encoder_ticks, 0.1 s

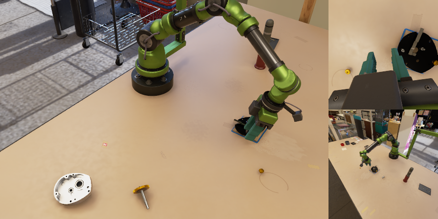R joints -12 49 -24 74 -18 88 111, 468 -55 65, -26 -16 -95, -55 84 1, 34. Camera 749 -820 841, -48 57 -66, 77 64 0
1909,2610,1770,2887,1843,3054,3314,34

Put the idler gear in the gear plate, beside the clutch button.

1976,2573,1820,2916,1909,2918,3205,34
